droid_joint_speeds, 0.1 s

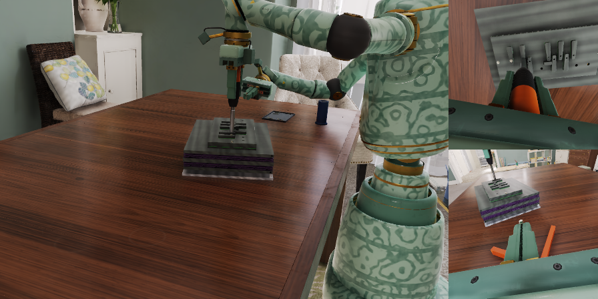R joints 45 14 -32 82 115 -71 -54, 555 31 111, 8 97 -21, 99 -6 11, 2. L joints 95 78 -73 103 134 -124 68, 459 449 198, 0 0 -100, 0 -100 0, 30. Torso joints 241. Base. Camera 107 1447 391, 33 -89 -31, -93 -36 4

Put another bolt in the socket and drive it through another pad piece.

[-0.01, -0.14, 0.06, -0.21, 0.22, 0.00, -0.04, 1.00, 0.00, 0.00, 0.00, 0.00, 0.00, 0.00, 0.00, 1.00, 0.000, 0.000, 0.000, 0.00]
